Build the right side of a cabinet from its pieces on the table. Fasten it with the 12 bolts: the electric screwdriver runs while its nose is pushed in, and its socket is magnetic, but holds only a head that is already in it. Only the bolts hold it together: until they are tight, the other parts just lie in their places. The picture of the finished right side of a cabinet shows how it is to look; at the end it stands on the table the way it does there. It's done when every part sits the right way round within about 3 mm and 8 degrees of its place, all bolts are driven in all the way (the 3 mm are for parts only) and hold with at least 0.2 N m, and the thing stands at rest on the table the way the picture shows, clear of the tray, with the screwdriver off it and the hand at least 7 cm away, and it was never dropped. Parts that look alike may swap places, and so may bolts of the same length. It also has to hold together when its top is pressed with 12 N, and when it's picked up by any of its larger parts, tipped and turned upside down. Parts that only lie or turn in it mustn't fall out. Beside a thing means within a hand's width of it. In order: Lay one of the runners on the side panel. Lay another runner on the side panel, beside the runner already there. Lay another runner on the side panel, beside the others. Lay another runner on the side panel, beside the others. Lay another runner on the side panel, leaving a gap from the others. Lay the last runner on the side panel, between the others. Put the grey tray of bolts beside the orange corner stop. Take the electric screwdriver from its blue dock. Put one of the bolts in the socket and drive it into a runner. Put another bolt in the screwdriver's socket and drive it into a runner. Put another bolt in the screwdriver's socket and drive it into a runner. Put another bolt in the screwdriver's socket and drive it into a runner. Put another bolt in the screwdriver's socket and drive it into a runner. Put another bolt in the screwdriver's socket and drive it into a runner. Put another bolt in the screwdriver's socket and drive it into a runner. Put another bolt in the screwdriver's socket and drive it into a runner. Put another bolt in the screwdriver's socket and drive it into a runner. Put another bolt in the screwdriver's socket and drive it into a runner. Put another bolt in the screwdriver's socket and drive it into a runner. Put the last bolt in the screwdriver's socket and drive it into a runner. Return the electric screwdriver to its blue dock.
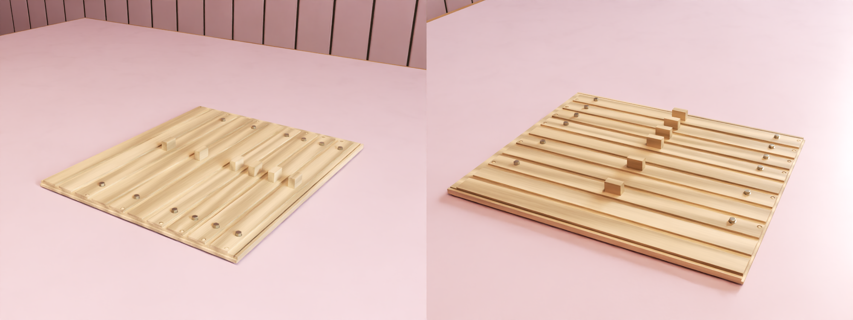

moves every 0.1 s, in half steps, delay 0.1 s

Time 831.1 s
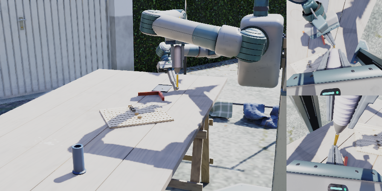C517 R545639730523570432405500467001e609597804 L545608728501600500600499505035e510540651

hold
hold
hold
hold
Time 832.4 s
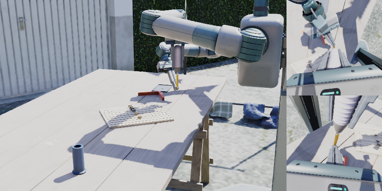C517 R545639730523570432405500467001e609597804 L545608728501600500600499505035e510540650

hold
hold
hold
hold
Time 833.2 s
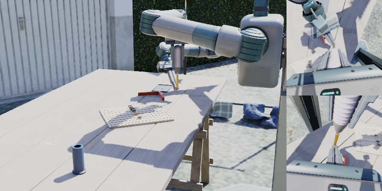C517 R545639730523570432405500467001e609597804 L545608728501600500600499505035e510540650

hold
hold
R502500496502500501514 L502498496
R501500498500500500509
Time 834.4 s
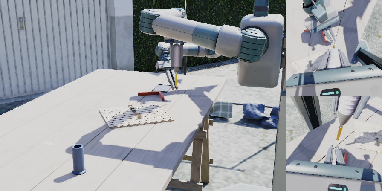C517 R543639736524571433405501468010e608596804 L543606726500600501600500506035e509538647

R479514597558534473495 L417506410498486499500
R479516601571544470500 L410510402500484500500
R479516606577550471500 L409510399500484500500
R480516608580554477500 L408510398500484500500e469510386
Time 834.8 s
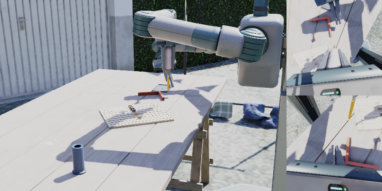C517 R539642751524584451403521488007e605588805 L530607712501600501599499514035e502540631

R480516608582558483500 L408512401498484499500
R478514607582560492500 L408512401498484499500
R477512605580560497500 L408510401499484502500
R480512599574556503500 L407508400499484502500
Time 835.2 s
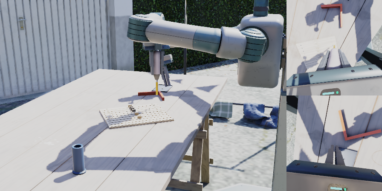C517 R535645770524596486409528532007e600581805 L514610695501600501597499523035e497542611

R484512586565550508500e476486490 L408508403499482502500
R490514564550536507500 L405508404500482500500
R493514541534522508500 L407510405500484500500
R496514521518510504500 L405510404500484500500
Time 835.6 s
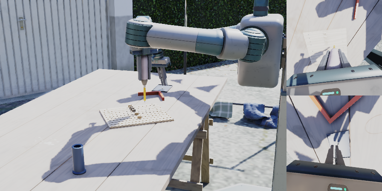C517 R532647785522596517424506565007e597579804 L498612679500600501594499533035e496544594

R501512507 L406512402499484502500
R503508499 L407510400499484502500e511512423
L408512401499484502500
R502502496 L412510407499484502500
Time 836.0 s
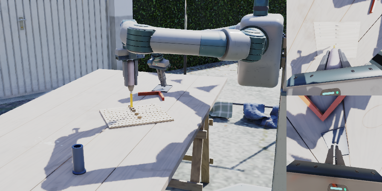C517 R531650788521595523427500568007e596579803 L482614662501600501591499542035e498547578

L423512417499486502500
L441514435499488502500
L460514455
L478512476500496500500
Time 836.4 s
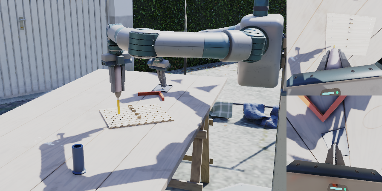C517 R531650788521595523427500568007e596580803 L468617648500600501587499549035e500550568

L492510489
L499506497
L503504499
hold
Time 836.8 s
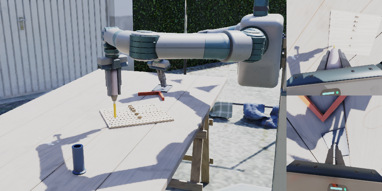C517 R531650788521595523427500568007e596580803 L465620644501600500586499551035e501551567

hold
hold
hold
hold
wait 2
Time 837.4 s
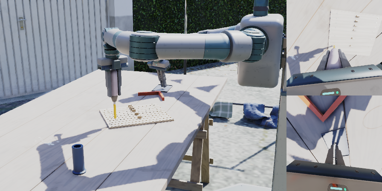C517 R531650788521595523427500568007e596580803 L465620644501600501586499551035e501551567

hold
hold
hold
hold
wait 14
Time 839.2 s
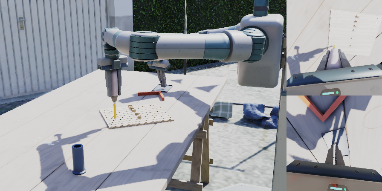C517 R531650788521595523427500568007e596580803 L465620645501600501586499551035e501551567

hold
hold
hold
hold
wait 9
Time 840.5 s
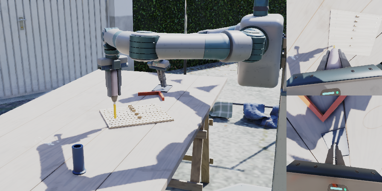C517 R531650788521595523427500568007e596580803 L465620645501600501586499551035e501551567

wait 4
R502500501 L501496503
R502502501 L500498504
R504506502 L498500508
R504508500 L497502510
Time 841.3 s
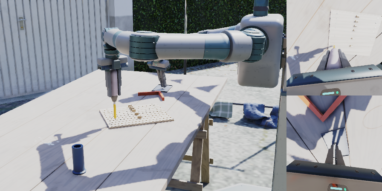C517 R531651788521595523427500568007e596580803 L465620645501600501586499551035e500551567

R504508500 L495504511
R503508499 L496506509
R503508499 L499506506
L501506503
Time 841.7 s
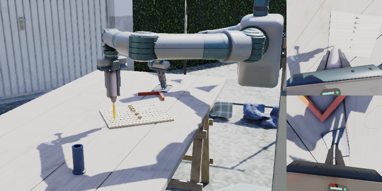C517 R531652788521595523427500568007e596581803 L464622647501600500586499551035e500552569

R501502498 L502504501
R501500498 L503502499
hold
hold
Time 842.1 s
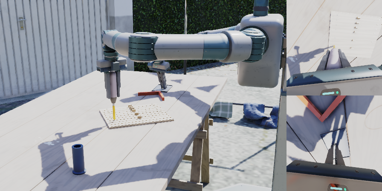C517 R531653788521595523427500568007e596581803 L464623647500600501586499551035e500553570

hold
hold
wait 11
R503498499 L500502500
L500506500
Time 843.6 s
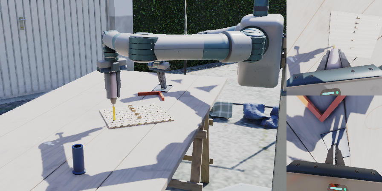C517 R531653788521595523427500568007e596581803 L464624647500600501586499551035e500553570

R503496499 L500508500
L499508497
R503498499 L503508495
L504508496
